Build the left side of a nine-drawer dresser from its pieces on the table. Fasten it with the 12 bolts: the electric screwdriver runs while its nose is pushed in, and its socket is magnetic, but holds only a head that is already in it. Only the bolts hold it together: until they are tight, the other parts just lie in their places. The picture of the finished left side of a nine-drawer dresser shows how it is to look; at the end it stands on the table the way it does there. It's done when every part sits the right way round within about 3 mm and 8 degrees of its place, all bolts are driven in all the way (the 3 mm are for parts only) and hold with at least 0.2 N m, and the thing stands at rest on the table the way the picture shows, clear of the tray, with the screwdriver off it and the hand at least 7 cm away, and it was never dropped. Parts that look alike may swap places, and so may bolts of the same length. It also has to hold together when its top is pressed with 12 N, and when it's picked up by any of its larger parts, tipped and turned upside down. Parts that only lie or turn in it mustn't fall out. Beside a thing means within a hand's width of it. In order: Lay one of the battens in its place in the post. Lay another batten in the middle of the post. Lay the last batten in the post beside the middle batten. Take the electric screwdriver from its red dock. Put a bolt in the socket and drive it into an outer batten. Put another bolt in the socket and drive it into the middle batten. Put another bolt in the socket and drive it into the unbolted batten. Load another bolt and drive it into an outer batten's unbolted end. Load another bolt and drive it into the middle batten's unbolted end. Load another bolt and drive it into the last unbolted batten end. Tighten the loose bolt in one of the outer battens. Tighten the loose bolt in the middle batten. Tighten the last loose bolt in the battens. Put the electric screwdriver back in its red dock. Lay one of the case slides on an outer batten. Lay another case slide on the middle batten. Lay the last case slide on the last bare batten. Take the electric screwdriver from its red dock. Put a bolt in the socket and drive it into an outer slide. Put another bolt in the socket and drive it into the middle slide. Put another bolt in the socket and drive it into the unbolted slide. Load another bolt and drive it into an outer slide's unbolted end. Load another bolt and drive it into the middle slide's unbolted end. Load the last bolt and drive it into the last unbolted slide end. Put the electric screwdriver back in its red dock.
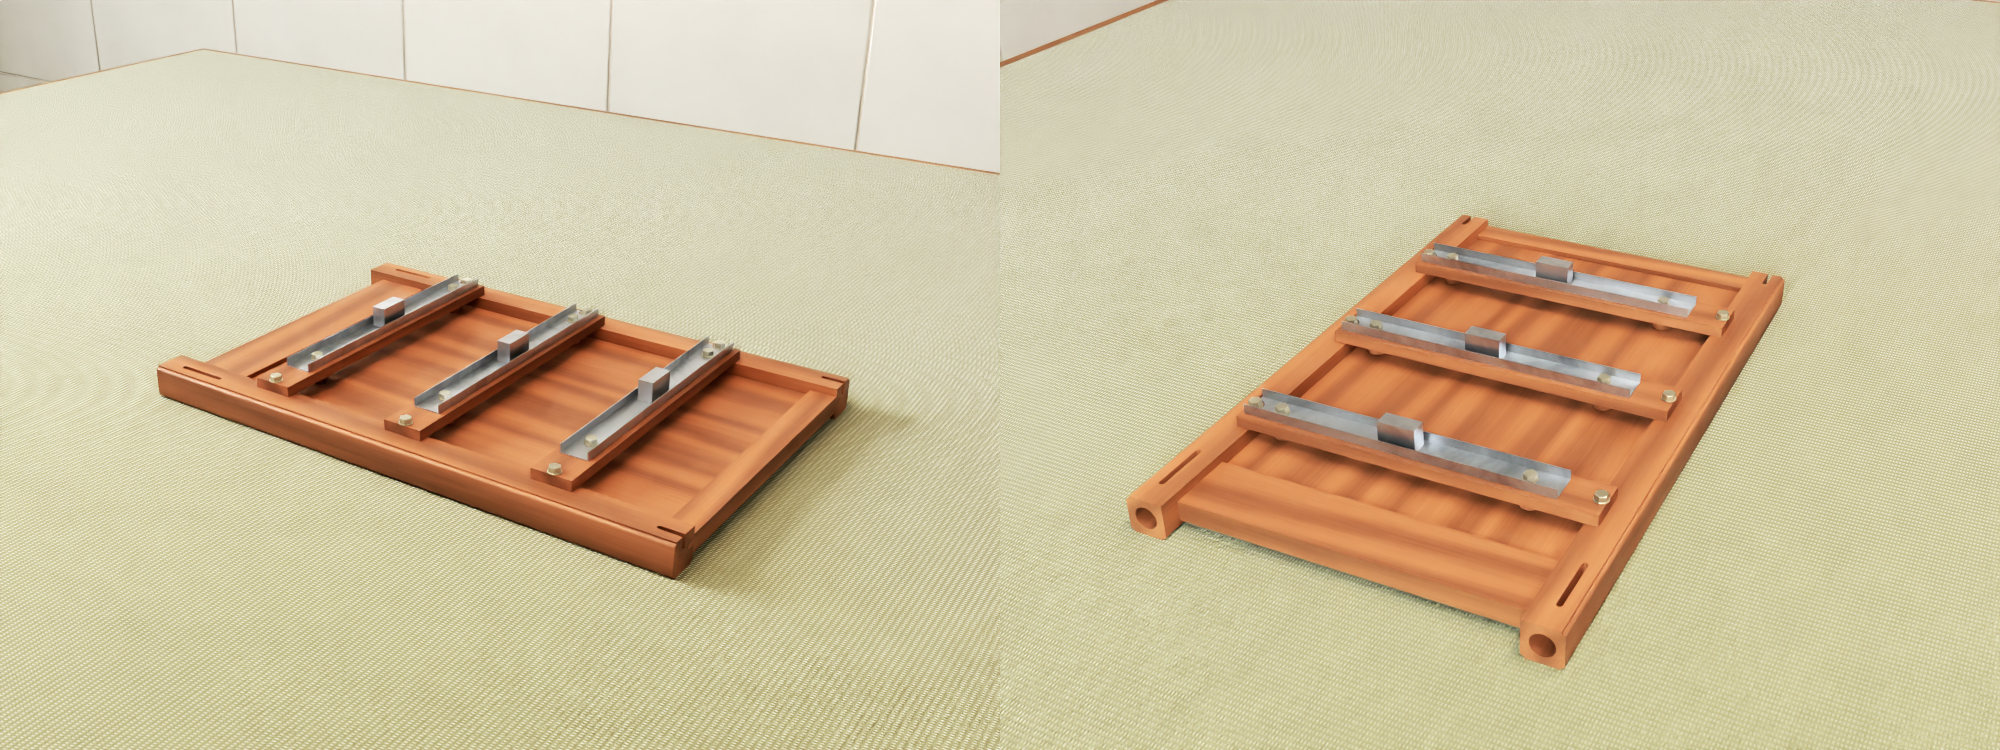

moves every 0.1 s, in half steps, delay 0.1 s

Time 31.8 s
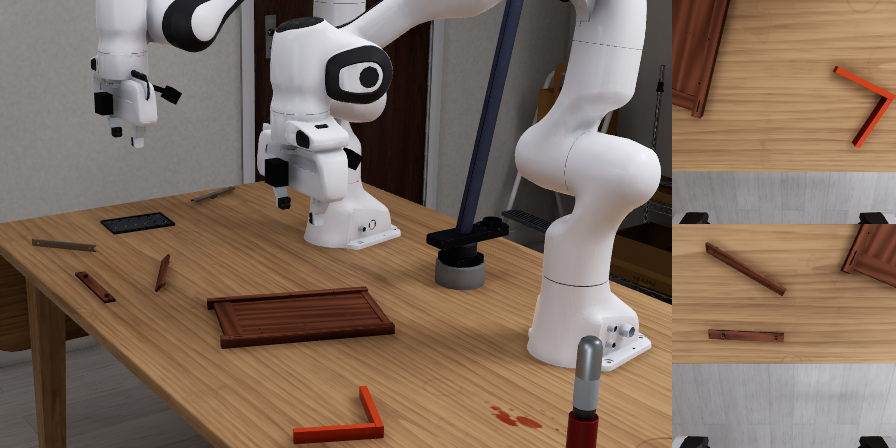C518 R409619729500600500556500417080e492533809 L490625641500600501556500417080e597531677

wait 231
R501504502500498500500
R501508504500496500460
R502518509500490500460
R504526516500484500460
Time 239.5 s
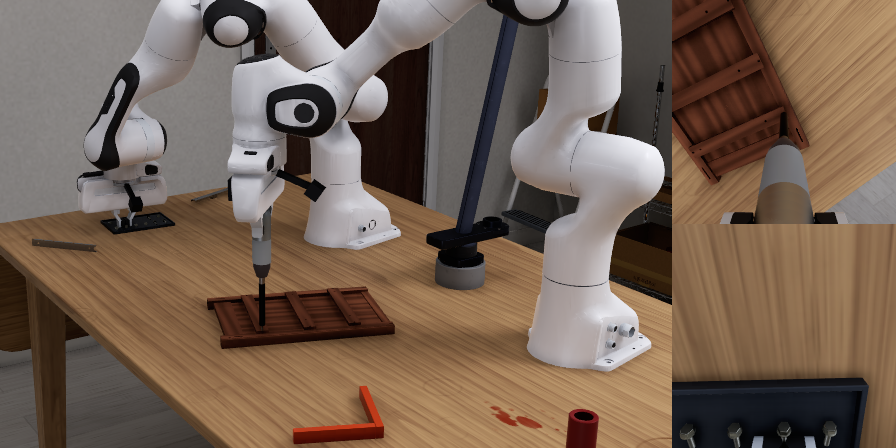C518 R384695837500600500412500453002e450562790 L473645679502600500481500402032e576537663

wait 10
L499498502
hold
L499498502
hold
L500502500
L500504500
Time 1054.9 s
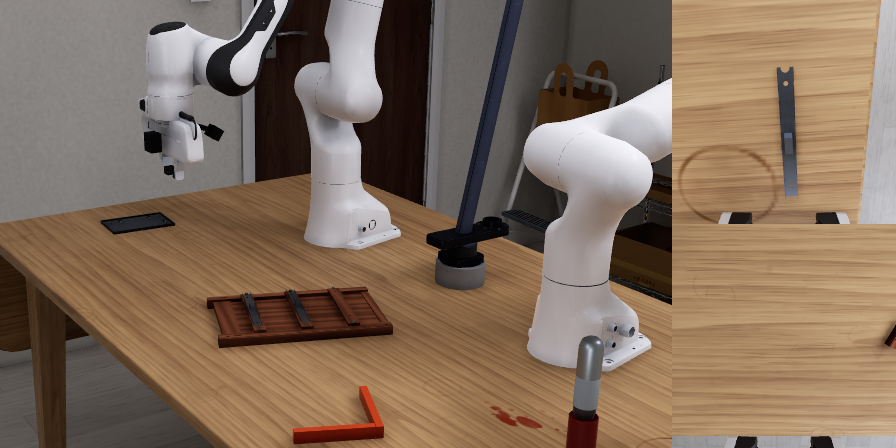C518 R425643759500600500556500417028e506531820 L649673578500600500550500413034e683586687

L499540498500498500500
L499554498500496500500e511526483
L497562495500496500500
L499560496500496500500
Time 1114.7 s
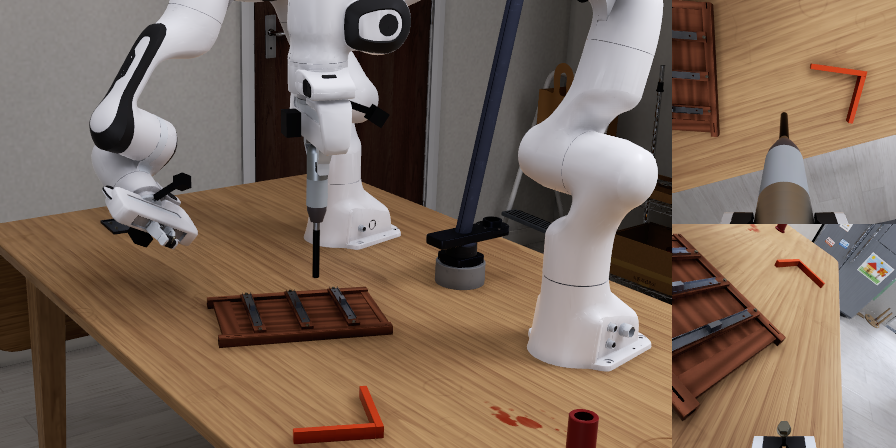C518 R431665711553537424435460435002e458552795 L493607643501600501531500405032e603531680

R531516409507516448500 L417508569500488500500
R532516414507514454500 L415512568502488501500
R531512424505510464500 L412512570501488502500
R526508441504508474500 L413512574499488502500
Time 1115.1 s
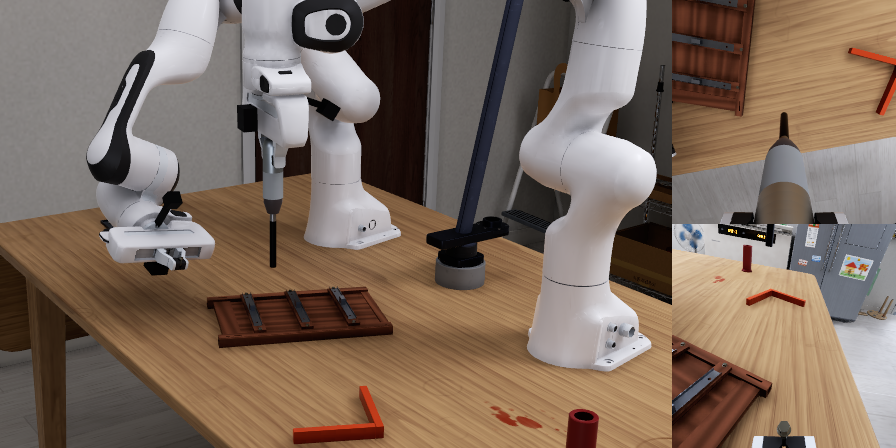C518 R438668692556522420419491441002e453561788 L475609658501600501541500409032e589532674

R520506460503506484500 L414514572500488500500
R516504475 L414514570501488502500
R508504488 L420514566501488502500
L427514562501490502500
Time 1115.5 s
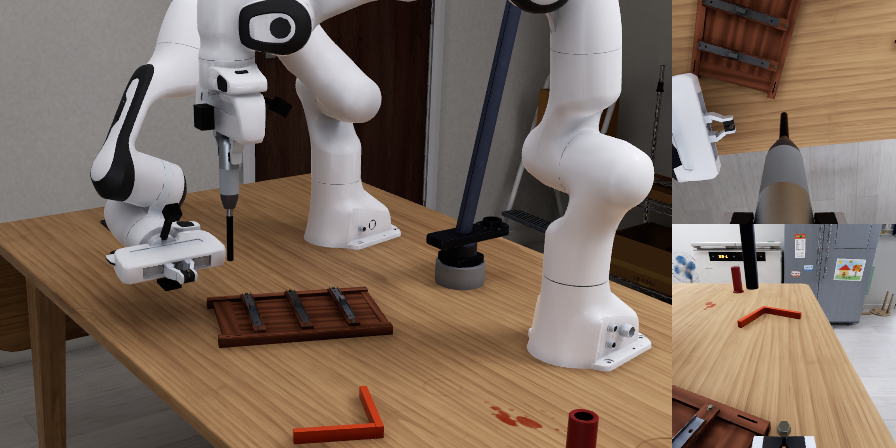C518 R442669685555517418417500444002e452564785 L457612673501600500549500413032e573538668

R501500498 L436516552502492501500
L448516541502492501500
L462514528499494502500
L479510515
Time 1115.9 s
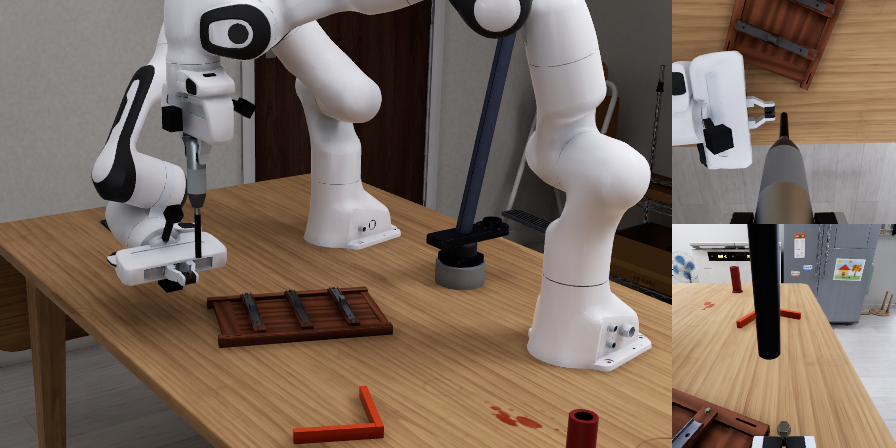C518 R442669684555517418417500444002e452564785 L444615684501600501555500417032e561545667

L492506506
L498502501
hold
L500498500
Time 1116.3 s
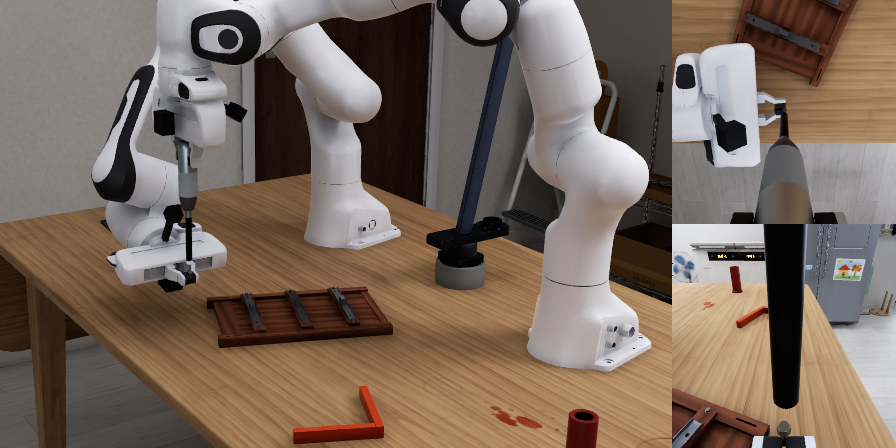C518 R442669684555517418417500444002e452564785 L442617685500600500556500417032e560545667

R500500500
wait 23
L500500500
L500504500
L502510501
L502514499
L502514499
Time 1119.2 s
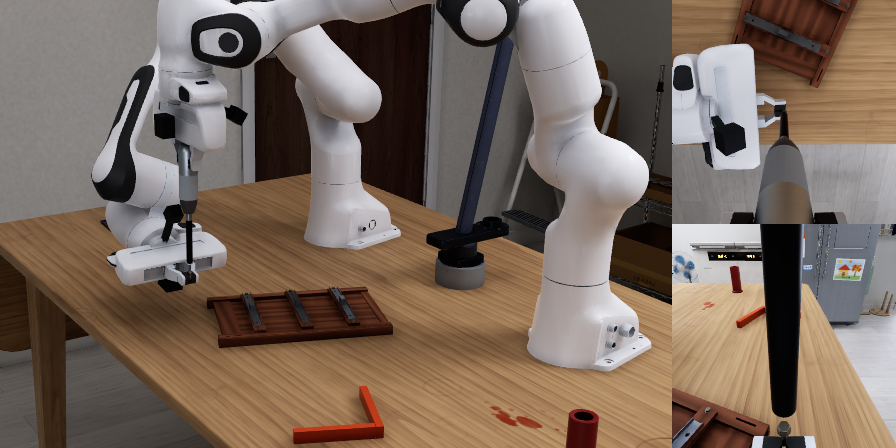C518 R442669684555517418417500444002e452564785 L443619685500600500555500417032e560545667

L500512500
R500498500 L500510500
L500506500
L500504500
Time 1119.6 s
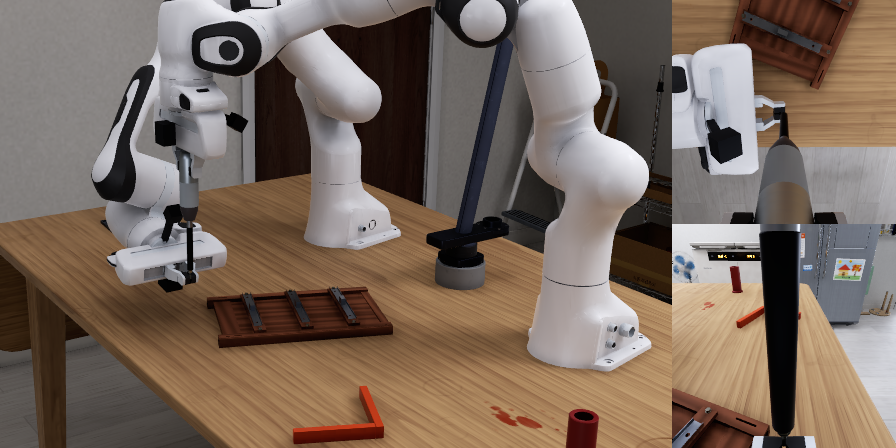C518 R442669684555517418417500444002e452564785 L443622685500600500556500417032e559546667

hold
L500500500500508500500
L500498500500526500500
L501498498500550500500e498502487
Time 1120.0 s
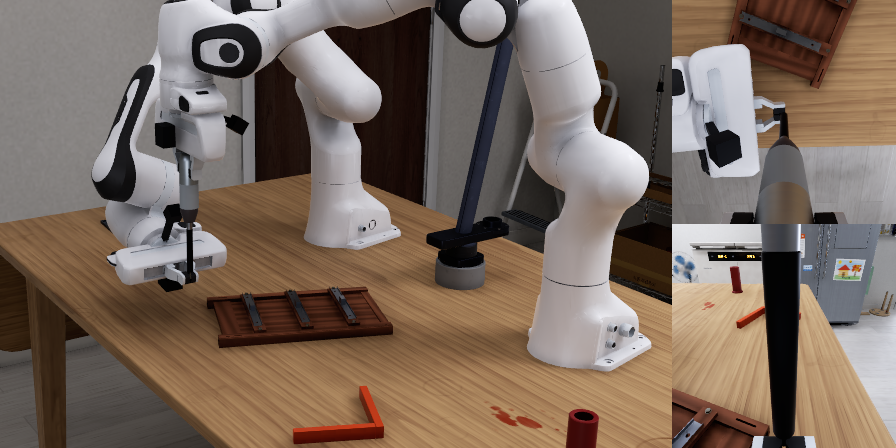C518 R442669684555517418417500444002e452564785 L443622685500600500548500412032e559546667

L501498498500574500500
L501498496501592498500
L499498498500602500500
L499498498500604500500
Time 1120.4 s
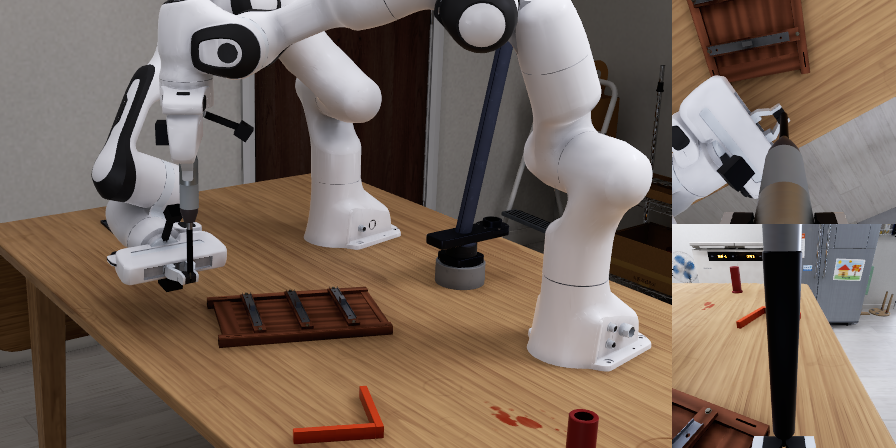C518 R442669684555517418417500444001e452564785 L443622684500600500484500401032e559547663

L497498497500604500500
L499498498500594500500
L499498498502578501500
L500496500500552500500
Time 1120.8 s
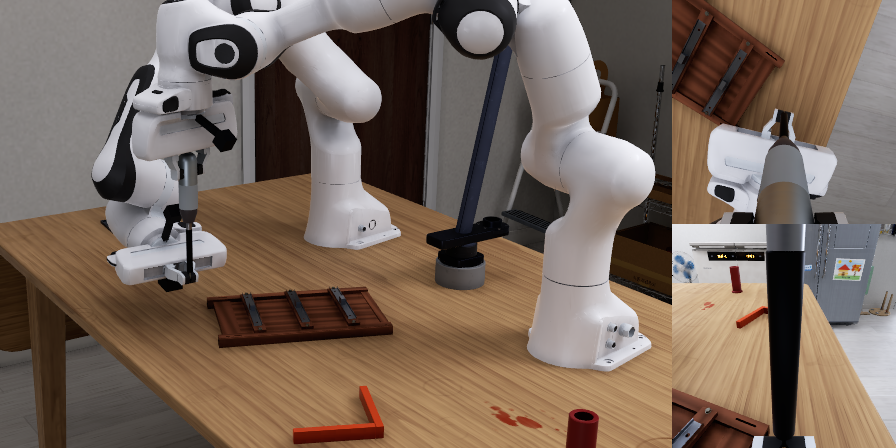C518 R442669684555517418417500444001e452564785 L442622684500600501424501435032e558547661

L500498500500522500500
hold
hold
hold
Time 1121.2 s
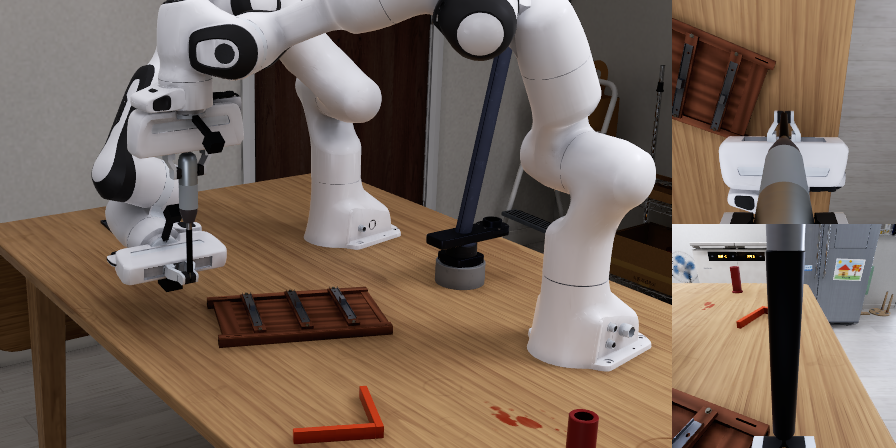C518 R442669684555517418417500444002e452564785 L442622684500600500418500443032e558548660

L498496499500502500500
hold
L500498500
hold
hold
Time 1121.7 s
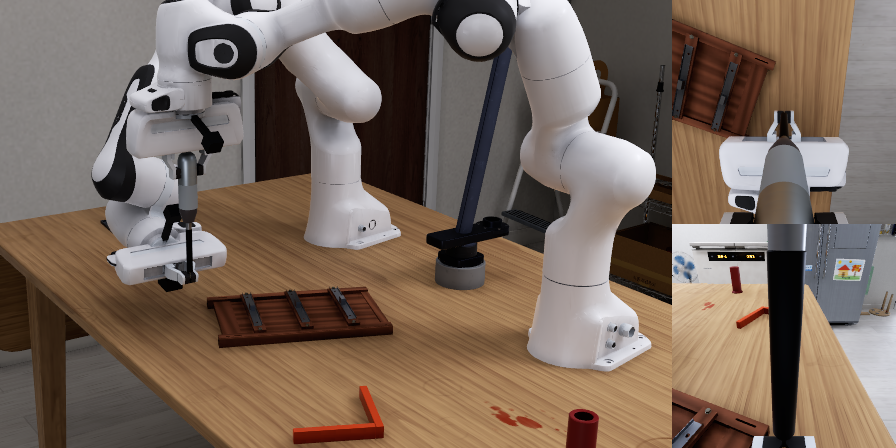C518 R442669684555517418417500444002e452564785 L442622684500600500417500444032e558548660

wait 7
R500502500498500499514
R500502500498500499513
hold
L500496500
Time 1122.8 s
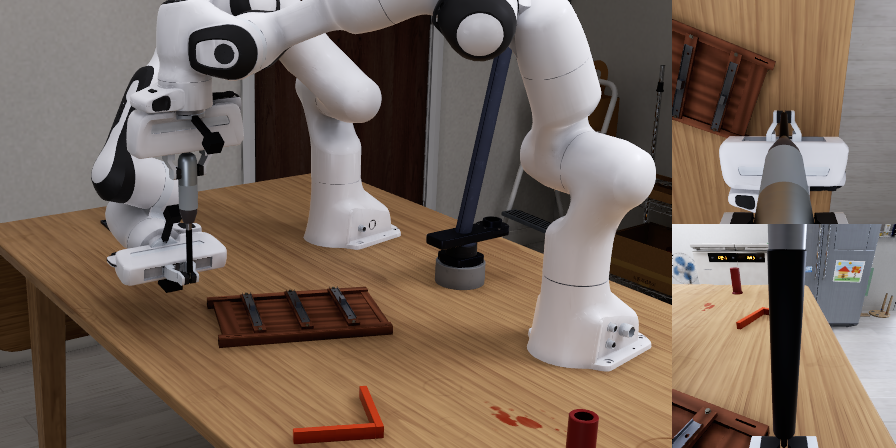C518 R442669684555516418417500444016e452564785 L442622684500600500417500444032e558548660

L500496500
L500492500
L500488500
L500480500
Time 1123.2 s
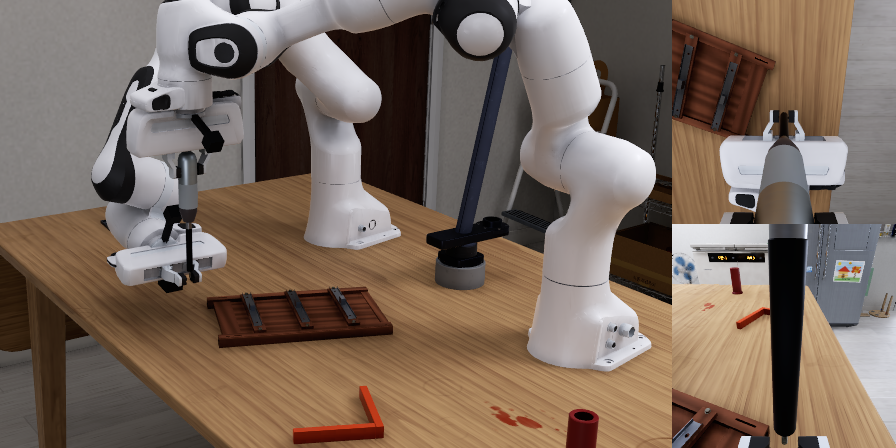C518 R442669684555516418417499444015e452564785 L442621684500600500417500444032e559547660

L500476500
L500478500
L500484500
hold
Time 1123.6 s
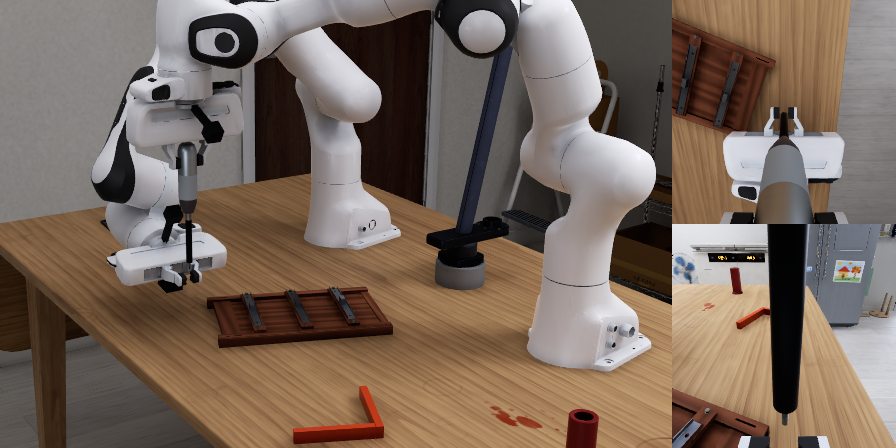C518 R442669684555516418417499444015e452564785 L442617684500600500417500444032e559547661

hold
hold
hold
hold
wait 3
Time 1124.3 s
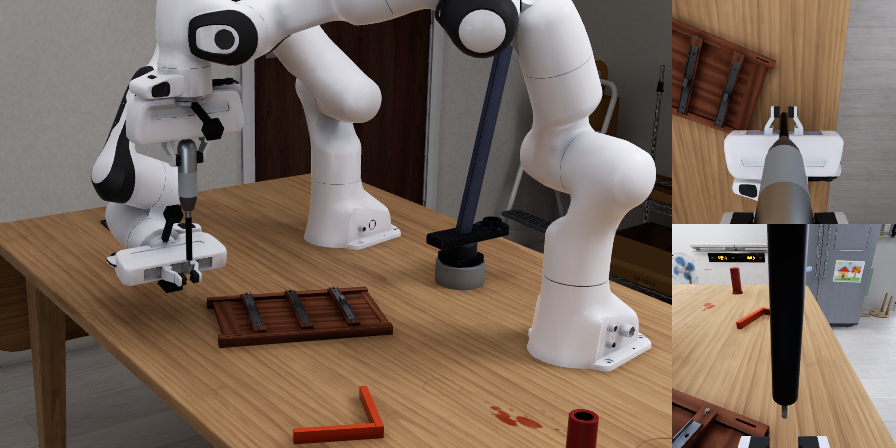C518 R442669684555516418417499444015e452564785 L442617684500600500417500444032e559547661

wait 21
R499498502 L504500501500498500500
R495498509 L510504503501494498500
R488496519501500502500 L516508503500486500500
R482496532500498508500 L522512502500480500500
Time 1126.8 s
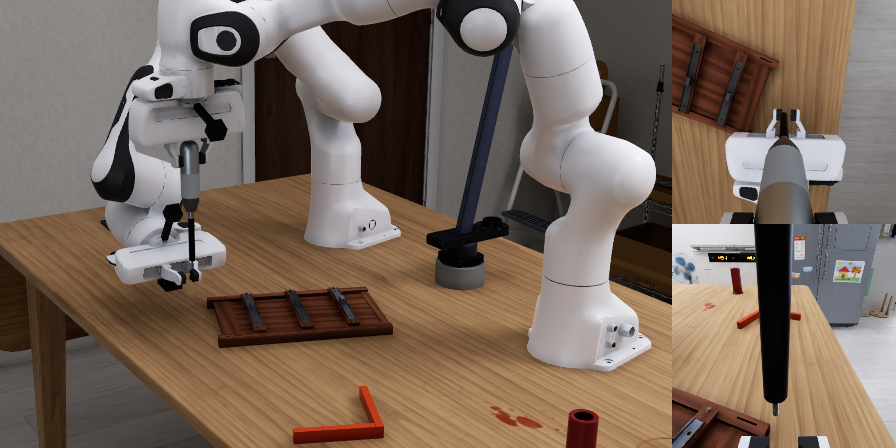C518 R441669686555517418417499444015e452563786 L444618684501600501420501439032e561546661

R480496546497496516500 L532516503500476500500
R477502564496494526500 L538520505500474500500
R475504576494490536500 L540520506498470499500
R472506588493486544496 L540520506499468498500
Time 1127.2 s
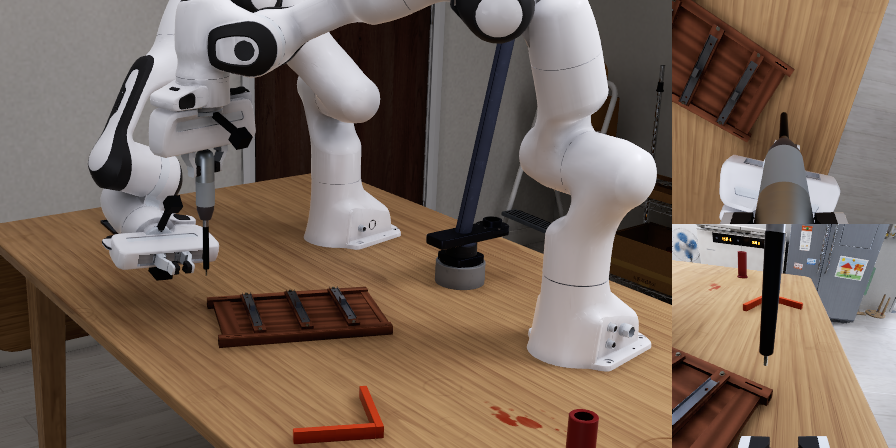C518 R436669699554525420421482441015e454558791 L452622685500600500434500425032e566542664

R475506591493484550500 L540522506501470498500
R474506593492482554500 L542522506500470500500
R476506593492478554500 L544520507500470500500
R476504593492476554500 L542520506500468500500
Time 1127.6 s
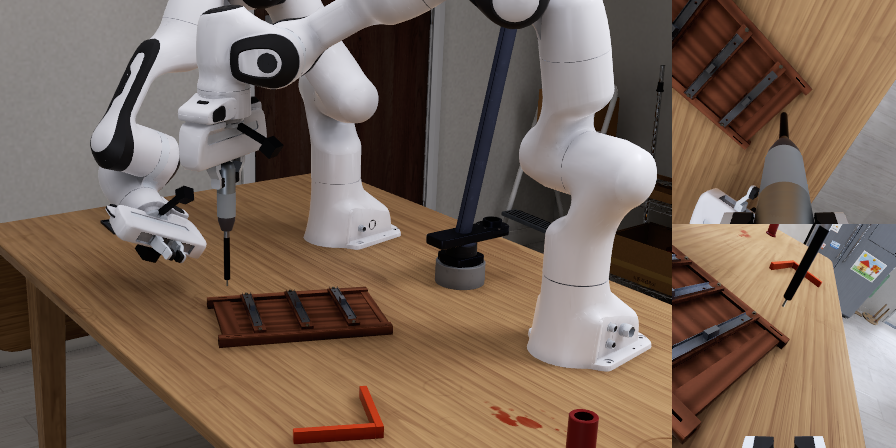C518 R431670719552540425443451434011e458551798 L461627687501600500454501411032e573538668

R476502593495474553500 L540522506498470499500
R476500595495472551500 L536526505499472498500
R476500595495470551500 L530528505501476498500
R476502595496470549500 L524528503500482500500
